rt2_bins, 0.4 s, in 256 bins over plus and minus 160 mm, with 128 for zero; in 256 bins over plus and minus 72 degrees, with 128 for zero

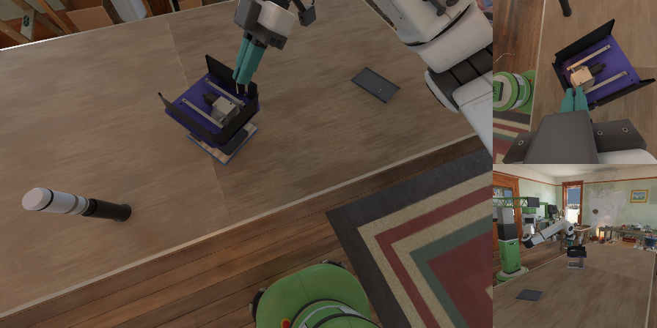R 784 79 230, -22 48 -85, 96 25 -11, 6. Base. Head -20 68. Camera 495 176 504, 34 -13 -93, -34 -94 0

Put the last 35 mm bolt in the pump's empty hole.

0 130 138 112 128 126 131 255 128 128 128 128 128
